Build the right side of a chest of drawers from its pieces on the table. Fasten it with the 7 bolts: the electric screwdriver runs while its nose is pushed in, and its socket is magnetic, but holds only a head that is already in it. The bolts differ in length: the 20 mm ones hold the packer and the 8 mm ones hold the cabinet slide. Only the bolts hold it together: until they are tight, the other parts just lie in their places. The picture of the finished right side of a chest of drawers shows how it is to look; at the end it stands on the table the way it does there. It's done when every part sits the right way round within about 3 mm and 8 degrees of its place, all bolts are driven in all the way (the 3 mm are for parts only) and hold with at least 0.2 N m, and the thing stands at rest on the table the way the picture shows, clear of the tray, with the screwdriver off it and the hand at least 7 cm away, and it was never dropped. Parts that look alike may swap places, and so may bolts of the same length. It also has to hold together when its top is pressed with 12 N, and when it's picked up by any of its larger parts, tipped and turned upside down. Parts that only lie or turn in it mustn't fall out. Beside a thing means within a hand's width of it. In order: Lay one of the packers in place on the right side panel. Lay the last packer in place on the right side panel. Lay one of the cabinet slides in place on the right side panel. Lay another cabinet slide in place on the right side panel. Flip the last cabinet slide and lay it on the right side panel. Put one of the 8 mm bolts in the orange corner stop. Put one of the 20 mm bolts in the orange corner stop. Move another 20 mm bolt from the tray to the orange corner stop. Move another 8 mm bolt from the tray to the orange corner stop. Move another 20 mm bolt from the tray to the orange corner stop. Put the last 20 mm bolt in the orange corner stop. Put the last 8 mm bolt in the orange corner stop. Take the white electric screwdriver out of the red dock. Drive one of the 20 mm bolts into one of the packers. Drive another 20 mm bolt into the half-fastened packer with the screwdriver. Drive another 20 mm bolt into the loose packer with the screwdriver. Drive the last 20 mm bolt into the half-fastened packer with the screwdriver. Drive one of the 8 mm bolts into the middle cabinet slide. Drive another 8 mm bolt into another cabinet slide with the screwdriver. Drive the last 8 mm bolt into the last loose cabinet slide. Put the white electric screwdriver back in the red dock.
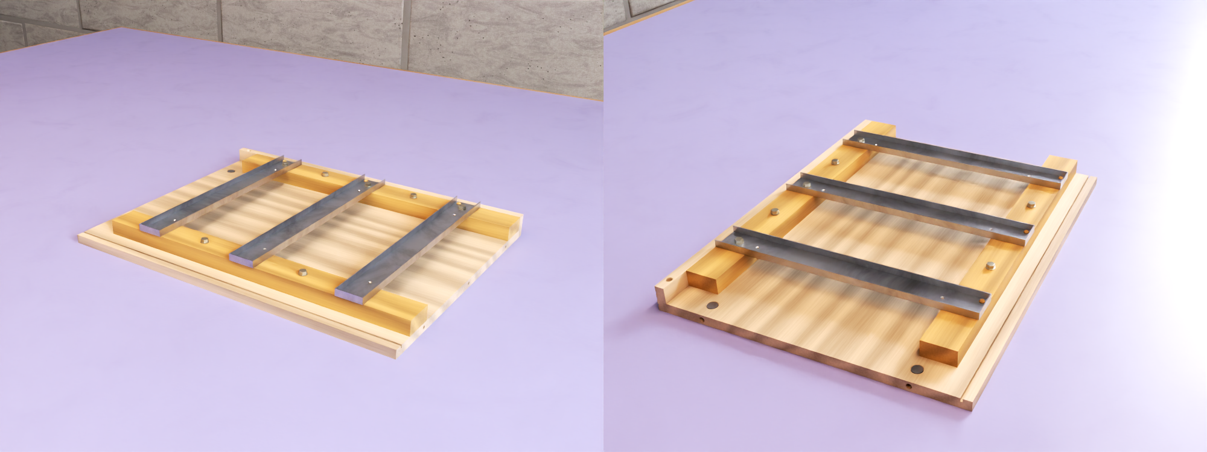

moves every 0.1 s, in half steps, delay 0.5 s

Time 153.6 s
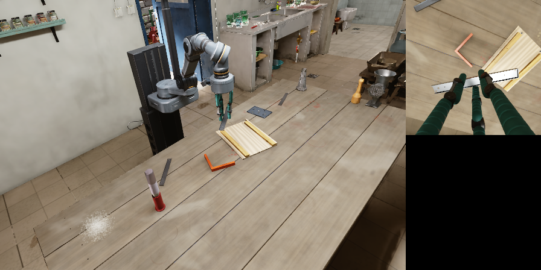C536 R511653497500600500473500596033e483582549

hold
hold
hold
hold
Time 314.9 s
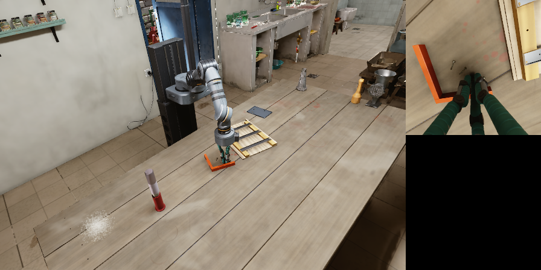C536 R509722493500600500565500576011e496608534

R521468547500508500500
R531482567502512500500
R541494583502514500500
R545500590500514502500
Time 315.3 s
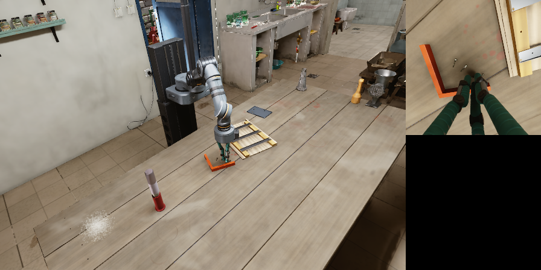C536 R509715493500600500565500576011e495603537

R543500593500514502500e544476560
R544500595502514500500
R544500595502516500500
R543500593502516502500
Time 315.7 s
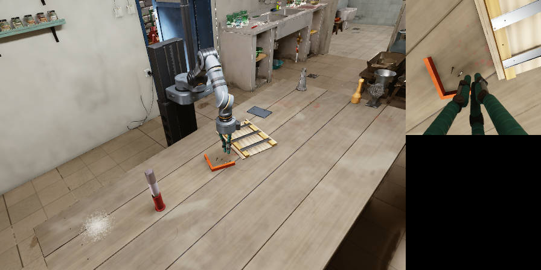C536 R513709502501600500569500572011e498597544

R543500593502514502500
R543502593500514500500
R544502595500516500500
R544500595502516500500
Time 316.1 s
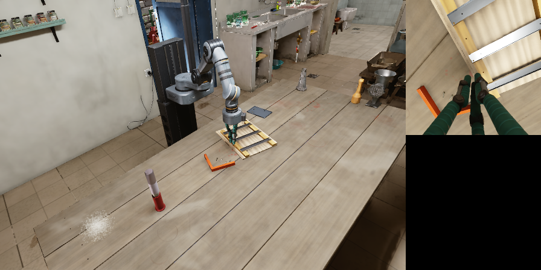C536 R524709525501600500578500563011e508589560

R543500593502514500500
R543502593502514500500
R543502593502516500500
R545500590500516500500
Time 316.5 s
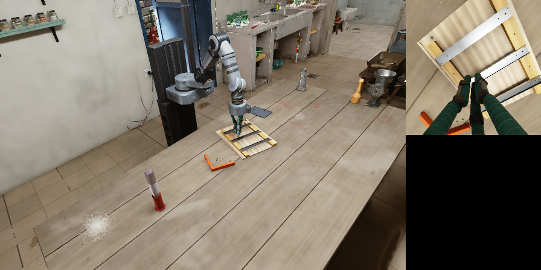C536 R534710545500600499585500553011e516586573

R543500593500514500500
R546502594502514500500
R546500594502516500500
R545500592500516500500
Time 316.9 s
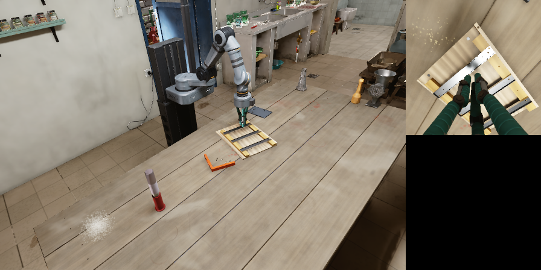C536 R543710566500600500590500543011e523584587

R546500594500514500500
R544502595502514500500
R543502591502514500500
R542502587502514500500
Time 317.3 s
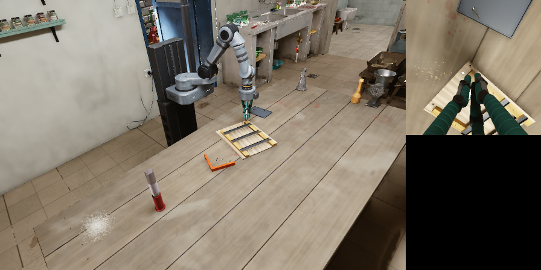C536 R553710586500600500595500532011e530584602

R535502574500512498500
R527500557500510498500
R514498534
R507500515502502500500
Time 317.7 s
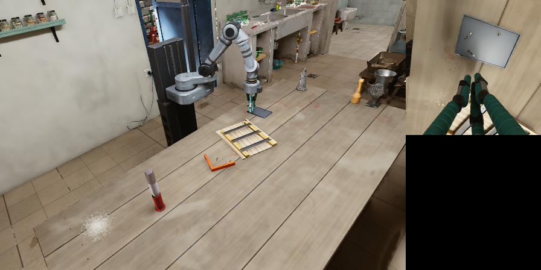C536 R563710606500600500598500521011e536585618

R503500503
hold
hold
hold
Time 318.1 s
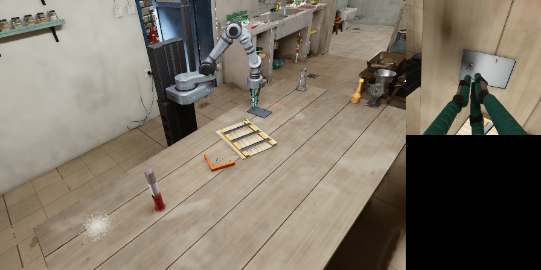C536 R569711620500600499599500513011e538587626

hold
hold
hold
R500502502
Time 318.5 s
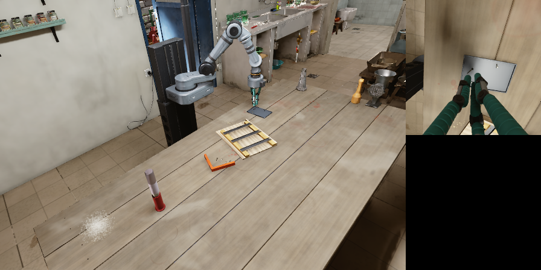C536 R570710622500600500599500512011e539587627

R501506504
R504516509500498500500
R505524513500496500500
R505528511500496498500
R504528507500496498500
R501526504
R500522502
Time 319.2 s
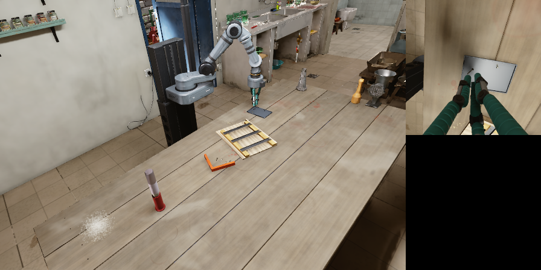C536 R570711623500600500599500513011e540588628

R500518500
R500514500
R500508500
R500504500
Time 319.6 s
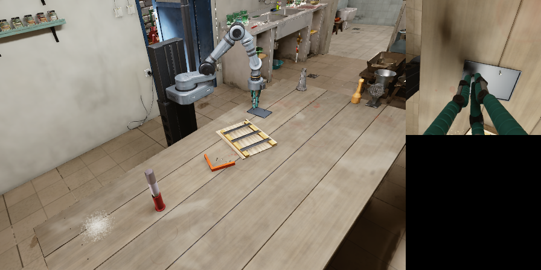C536 R571717625501600500599499515011e543591628

hold
hold
R500502500500500500489
hold
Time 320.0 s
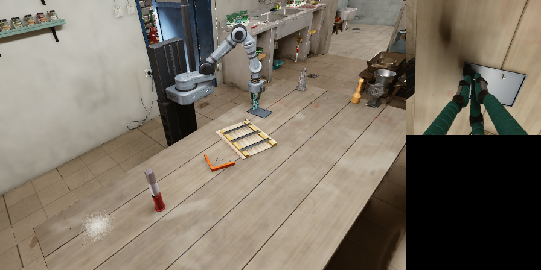C536 R571721625501600500599499516011e546594628

hold
hold
hold
hold
hold
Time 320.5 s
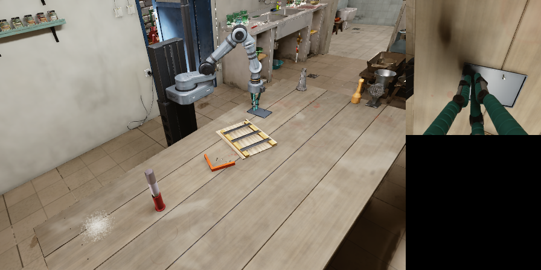C536 R571721625501600500599499515011e546594628

hold
hold
hold
hold
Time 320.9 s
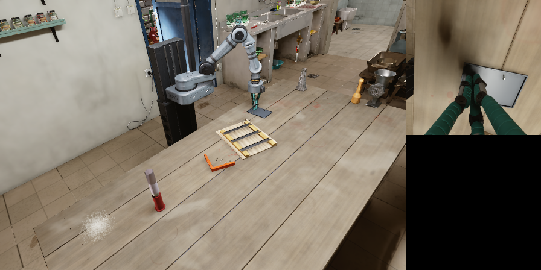C536 R571722625501600500599499515005e546594628

hold
hold
hold
R500500500
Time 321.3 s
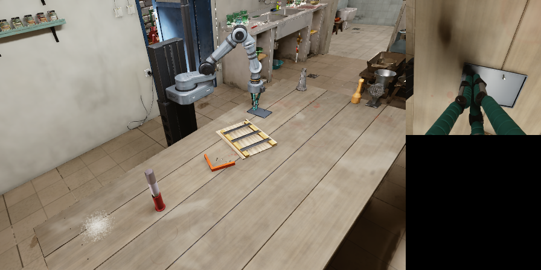C536 R571722625501600500599499515004e546594628

R500498500
R500492500
R500486500
R500476500
R498466500
R494458493500498500500
R488456482500496502500
R477466460500490502500
R466480438500482500500
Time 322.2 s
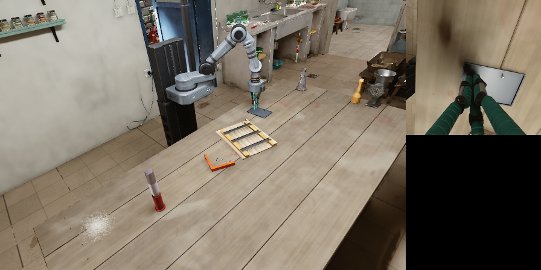C536 R571718625501600500599499515004e544592628

R454492422500478500500
R446498416500476502500
R443502412500474502500
R445502410498474500500
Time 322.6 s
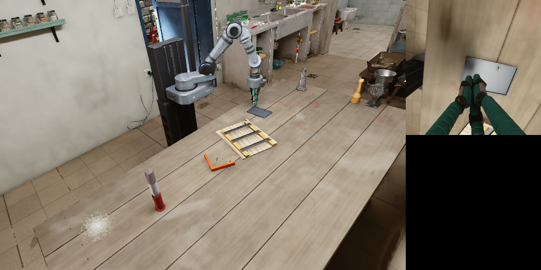C536 R569710621501600500598499520004e537586626

R447500409498474500500
R447498409498474502500
R446500407498474502500
R445502410500474502500
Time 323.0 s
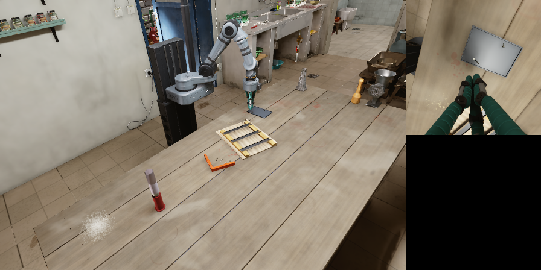C536 R558709603501600501593499537004e531583612

R445502410500474500500
R445502408498474500500
R445502408498474500500
R447500409498474500500
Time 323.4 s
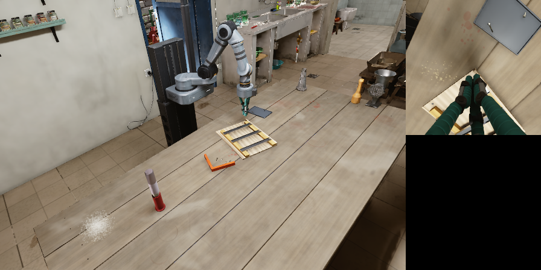C536 R547709585501600500585499552004e526582601

R447500409500476502500
R447500409498474502500
R445502410498474500500
R443502412498474500500
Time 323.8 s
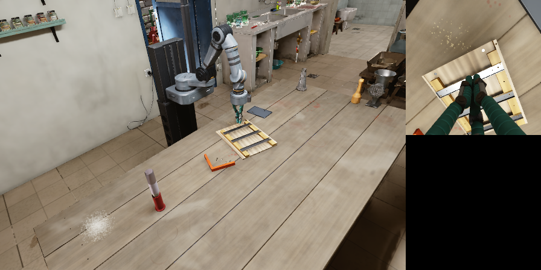C536 R534709563501600500571499570004e516582581

R443502412500474500500
R445502410500474500500
R445502410498476500500
R445500410498476498500
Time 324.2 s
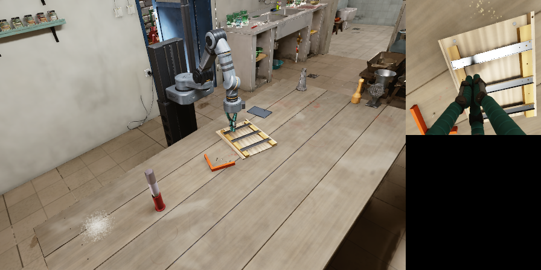C536 R522709543500600500557500582004e507584567

R445502410498474498500
R445504410498474500500
R451506417498476500500
R457510428498478500500
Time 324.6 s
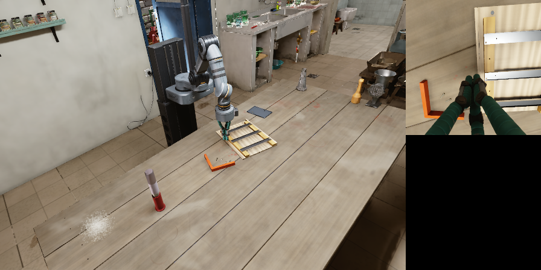C536 R509710524500600501540499592004e497587554

R468518448498484500500
R481530469498492500500
R493536485
R499534494
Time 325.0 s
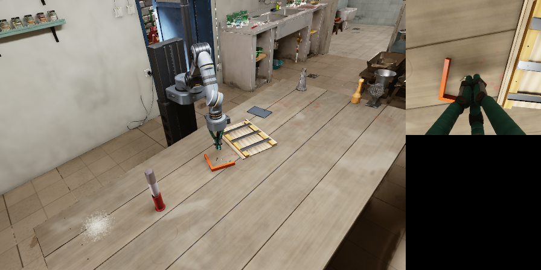C536 R498710505500600501521499598004e487593542

R502528500
R500522502
R500516500
R500510500
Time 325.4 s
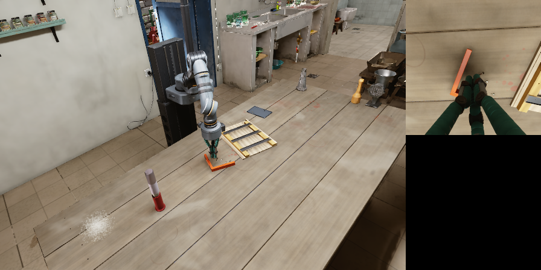C536 R493716497500600500513500599004e484599536

R500506500
R500502500500498500514
R500500500500498500504
R500500500
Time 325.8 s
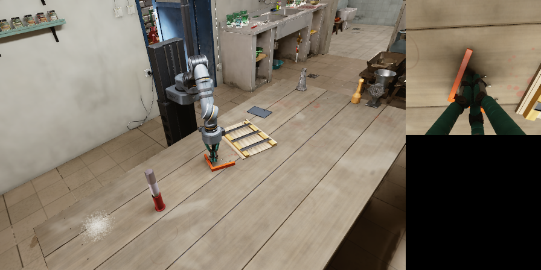C536 R493721497500600500514500599004e484602533

hold
hold
hold
hold
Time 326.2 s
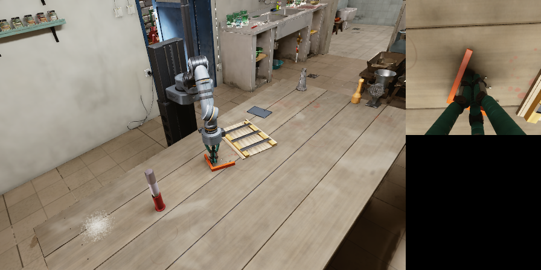C536 R493722496500600500513500599011e485603533

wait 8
R500498500
R500490500
R500482500
R500474500
R502466502
R506458509
R513458522500498500500
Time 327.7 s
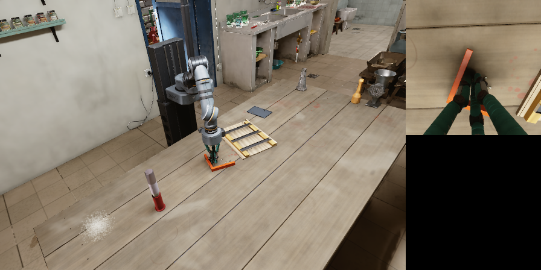C536 R493722497500600500513500599010e485602534

R526470541500496500500
R538482561500494502500
R550492575498492502500
R554498584498490502500e552474556
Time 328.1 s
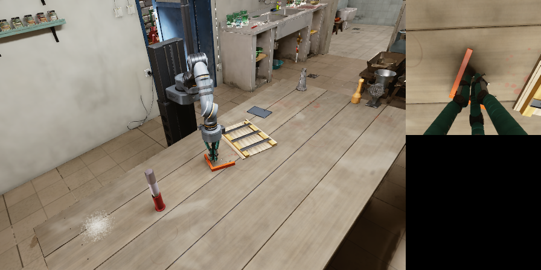C536 R493716496500600500513501599010e484599536

R553500589498490502500
R555500588498490502500
R552502587499490504500
R552502585501490504500
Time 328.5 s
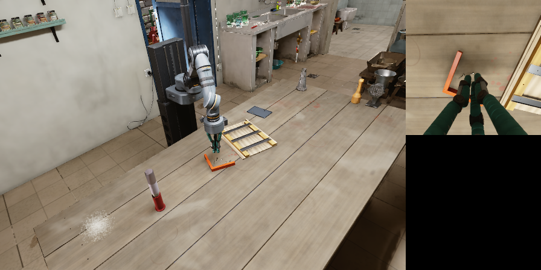C536 R500709507499600499509501600010e490590546

R556502586500490502500
R557504588500490502500
R555502588498490502500
R554500586498490502500
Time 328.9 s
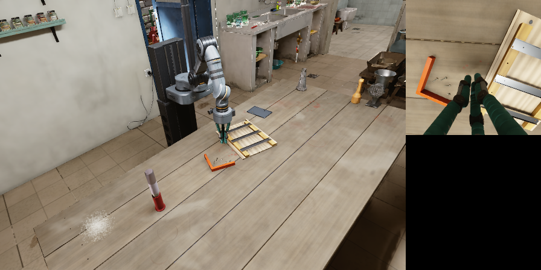C536 R511709526498600496502504600010e501586559

R554500586498490502500
R552500587498490502500
R553500589500490502500
R554500586500490502500
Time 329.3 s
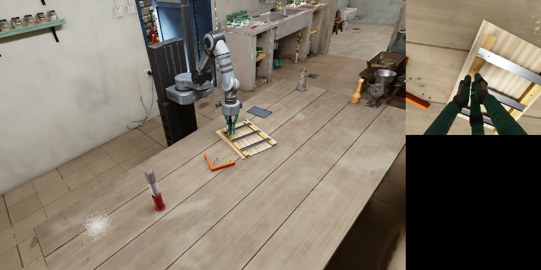C536 R524710545496600495494505600010e512583572

R552502585499490504500
R552502587499490504500
R555500588500490502500
R554500586500490502500
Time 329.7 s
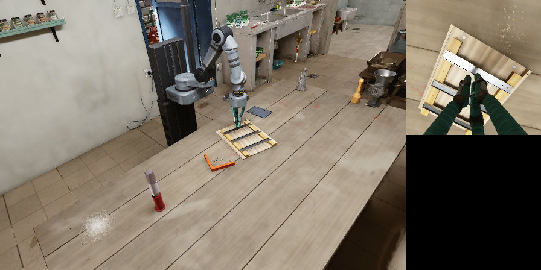C536 R535710564495600493486506599010e521582586

R556500584498490502500
R556502586498490502500
R554502586500490502500
R551502581500492502500
